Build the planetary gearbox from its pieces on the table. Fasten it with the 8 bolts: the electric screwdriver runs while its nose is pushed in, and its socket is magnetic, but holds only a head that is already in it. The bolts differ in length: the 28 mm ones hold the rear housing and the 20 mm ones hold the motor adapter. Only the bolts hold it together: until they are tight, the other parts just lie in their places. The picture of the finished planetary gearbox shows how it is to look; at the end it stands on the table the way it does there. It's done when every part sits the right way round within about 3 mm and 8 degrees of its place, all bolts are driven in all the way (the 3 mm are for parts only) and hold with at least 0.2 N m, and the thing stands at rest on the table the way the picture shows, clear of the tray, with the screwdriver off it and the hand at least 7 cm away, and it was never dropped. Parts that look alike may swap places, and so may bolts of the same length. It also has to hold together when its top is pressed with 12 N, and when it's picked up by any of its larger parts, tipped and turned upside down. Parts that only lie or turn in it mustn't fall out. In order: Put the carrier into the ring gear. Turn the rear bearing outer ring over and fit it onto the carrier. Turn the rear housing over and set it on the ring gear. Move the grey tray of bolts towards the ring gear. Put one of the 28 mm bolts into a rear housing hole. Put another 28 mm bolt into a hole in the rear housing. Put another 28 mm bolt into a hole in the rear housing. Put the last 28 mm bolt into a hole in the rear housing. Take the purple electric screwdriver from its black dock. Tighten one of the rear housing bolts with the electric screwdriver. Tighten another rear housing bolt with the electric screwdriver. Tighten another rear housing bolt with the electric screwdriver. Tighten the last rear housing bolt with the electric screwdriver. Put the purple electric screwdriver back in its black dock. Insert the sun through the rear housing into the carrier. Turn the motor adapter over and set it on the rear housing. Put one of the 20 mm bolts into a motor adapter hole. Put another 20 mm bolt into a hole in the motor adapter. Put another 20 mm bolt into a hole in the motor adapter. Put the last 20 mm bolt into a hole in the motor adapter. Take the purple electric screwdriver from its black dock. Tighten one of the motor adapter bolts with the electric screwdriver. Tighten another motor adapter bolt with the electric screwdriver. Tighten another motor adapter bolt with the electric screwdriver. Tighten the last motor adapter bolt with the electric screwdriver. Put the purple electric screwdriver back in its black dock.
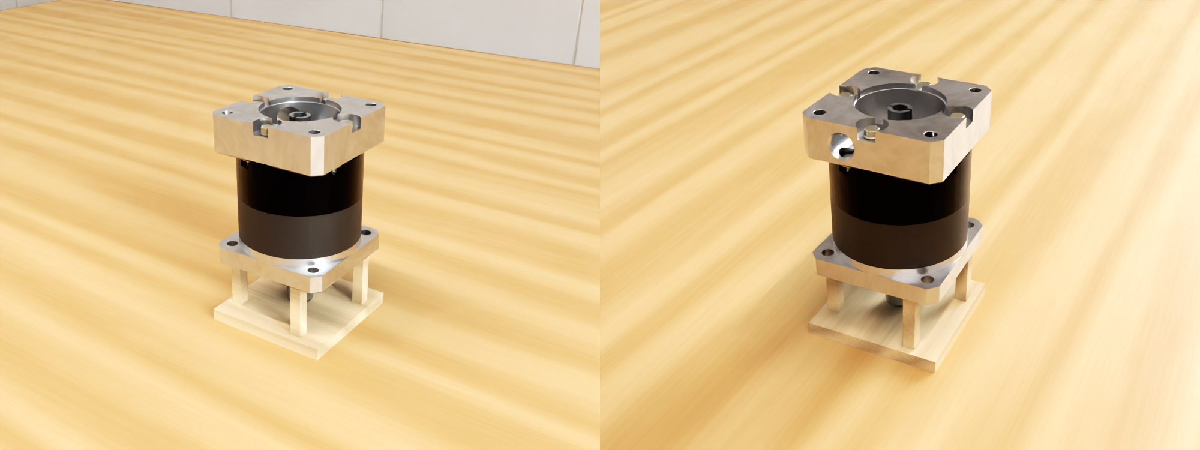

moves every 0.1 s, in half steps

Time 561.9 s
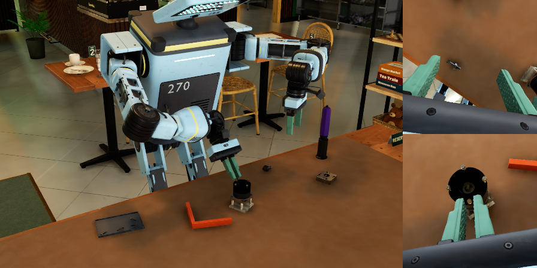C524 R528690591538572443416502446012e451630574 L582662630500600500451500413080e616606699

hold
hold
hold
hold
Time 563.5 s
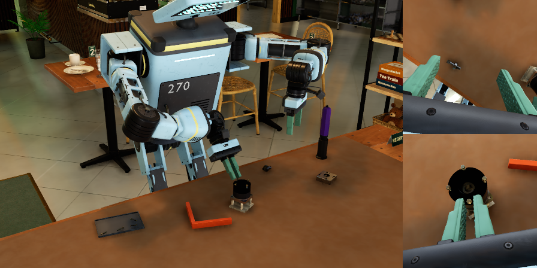C524 R528690591538572443416502446012e451630574 L582662630500600500451500413080e616606699

hold
hold
hold
hold
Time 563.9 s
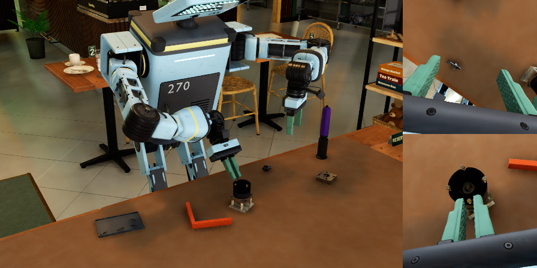C524 R528690591538572443416502446012e451630574 L582662630500600500451500413080e616606699

hold
hold
hold
hold
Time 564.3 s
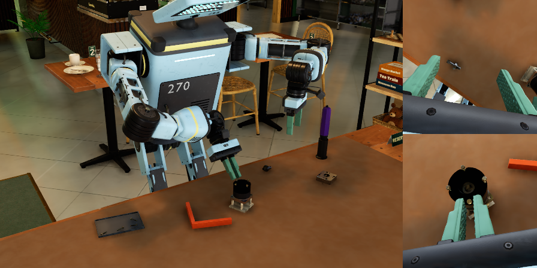C524 R528690591538572443416502446012e451630574 L582662630500600500451500413080e616606699

hold
hold
hold
hold
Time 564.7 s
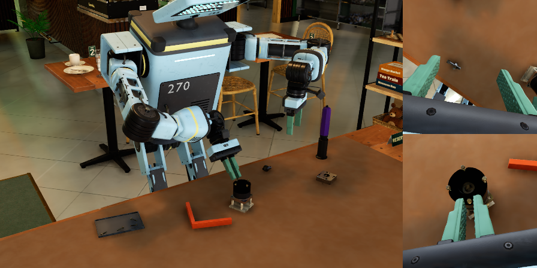C524 R528690591538572443416502446012e451630574 L582662630500600500451500413080e616606699

hold
hold
hold
hold
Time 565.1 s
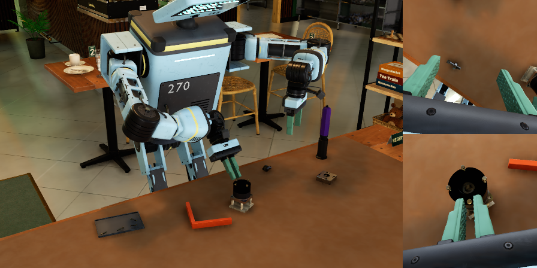C524 R528690591538572443416502446012e451630574 L582662630500600500451500413080e616606699

hold
hold
hold
hold
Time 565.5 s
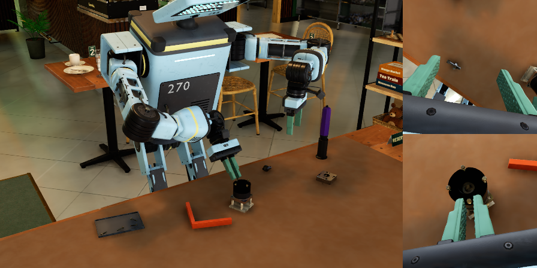C524 R528690591538572443416502446012e451630574 L582662630500600500451500413080e616606699

hold
hold
hold
hold
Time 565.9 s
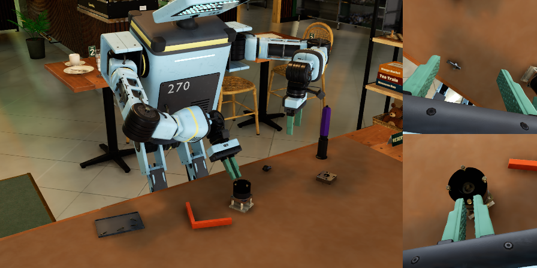C524 R528690591538572443416502446012e451630574 L582662630500600500451500413080e616606699

hold
hold
hold
hold
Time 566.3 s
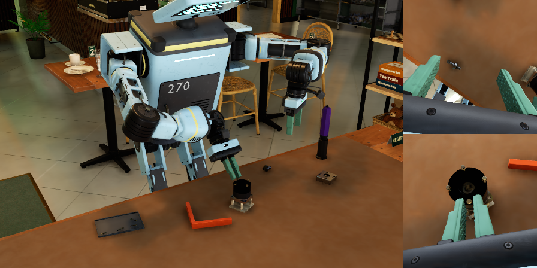C524 R528690591538572443416502446012e451630574 L582662630500600500451500413080e616606699

hold
hold
hold
hold
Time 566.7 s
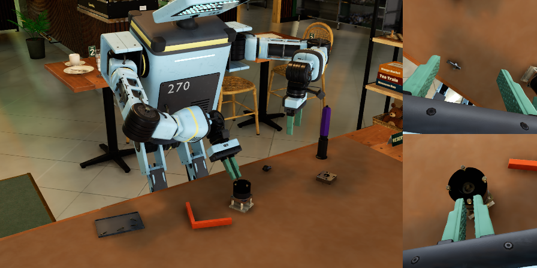C524 R528690591538572443416502446012e451630574 L582662630500600500451500413080e616606699

hold
hold
hold
hold
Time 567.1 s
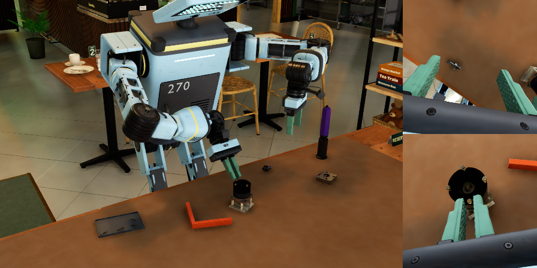C524 R528690591538572443416502446012e451630574 L582662630500600500451500413080e616606699

hold
hold
hold
hold
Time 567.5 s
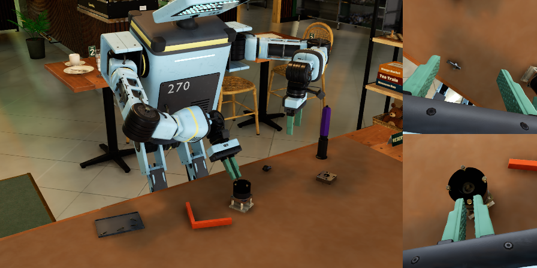C524 R528690591538572443416502446012e451630574 L582662630500600500451500413080e616606699

hold
hold
hold
hold
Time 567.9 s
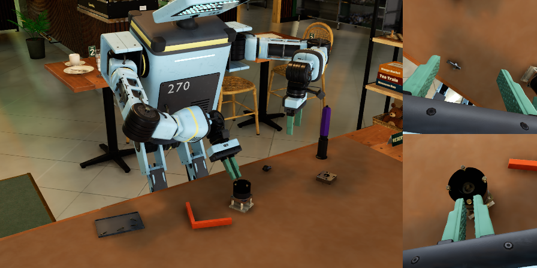C524 R528690591538572443416502446012e451630574 L582662630500600500451500413080e616606699

hold
hold
hold
hold
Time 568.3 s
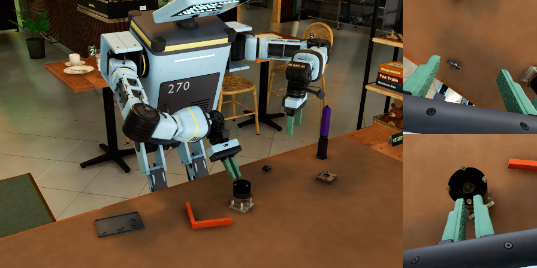C524 R528690591538572443416502446012e451630574 L582662630500600500451500413080e616606699

hold
hold
hold
hold
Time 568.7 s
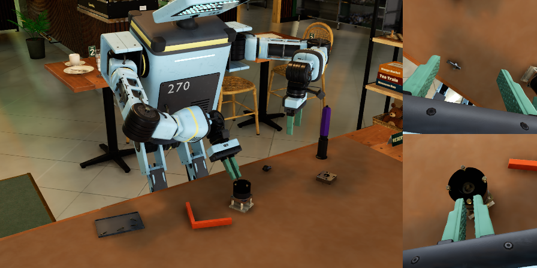C524 R528690591538572443416502446012e451630574 L582662630500600500451500413080e616606699

hold
R500498500 L502500504500500500482
R502490501 L507496511
R503478499501500498540 L519492523500502500500
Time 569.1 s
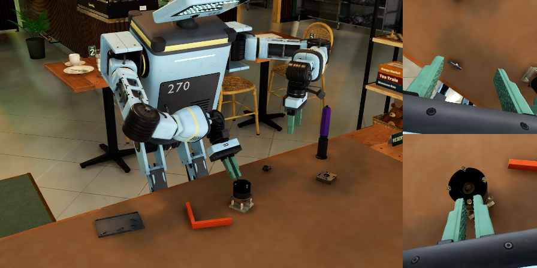C524 R528689591538573443416502446012e451630574 L583661631500600500451500413063e616606701

R501466498507502497540e494478491 L533488539500504500500
R499458497514504492540 L545484553500504500500
R501452494524508487540 L555478567500506500500
R501454491534510483536 L559476576500506500500
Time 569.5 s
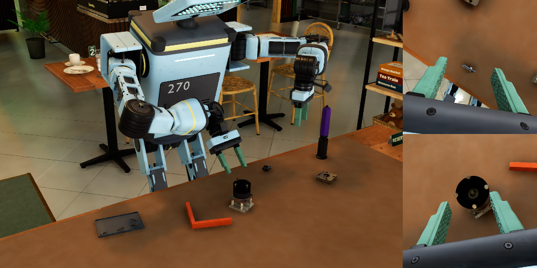C524 R528681591541576449414512450062e446626571 L592658642500600500448500414062e617605715

R498458487542512481500e440484482 L558476578500506500500
R496468488546514482500 L557478575502506501500
R497482486548514483500 L562478575500506500500
R499494486550514484500 L565478577501508498500
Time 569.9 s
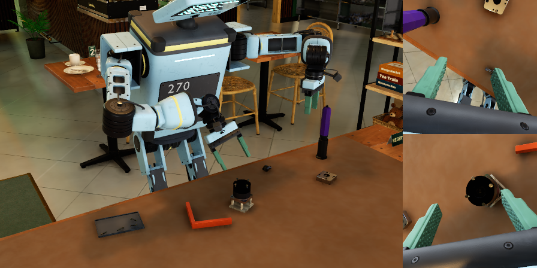C524 R528674588547583471414538467084e433624568 L605653658500600499444499417062e614603735

R499502486551516486500 L567478578501508498500
R499504486551516489500 L566480576502506501500
R499506486552516492500e464508501 L560488567502504501500
R498508487553516495500 L551498555500504500500
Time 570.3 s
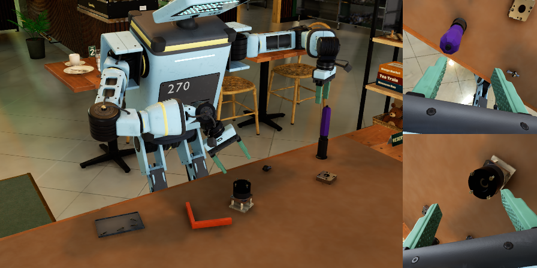C524 R527675585553585498415553495084e423627569 L619649674499600500440500420062e609603750

R498510487553516497500 L539510540501504498500
R498510487551516501500 L525516525
R498514487552514504500 L513518510
R498518487552512506500 L503514502
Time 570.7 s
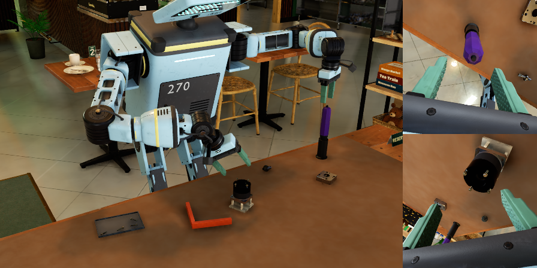C524 R527676583554582521416550522084e420631570 L625651680500600500439500421062e606603755

R497524486553512509500 L500508500
R495530485552512511500
R496540484552512515500
R497548486549510516500
